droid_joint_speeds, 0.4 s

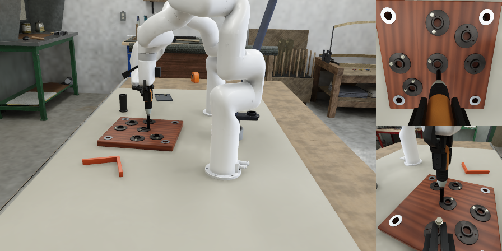R joints 63 34 -75 132 75 109 23, 407 -163 148, -26 87 -42, 96 29 -1, 3. L joints 61 -2 -14 126 0 55 42, 365 3 185, 0 -1 -100, -9 -100 1, 31. Camera 164 1414 565, 2 -94 -34, -100 -3 2

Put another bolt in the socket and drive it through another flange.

[0.02, -0.03, -0.02, 0.00, -0.01, 0.01, 0.03, 1.00, 0.00, 0.00, 0.00, -0.01, 0.00, 0.00, -0.01, 0.78]
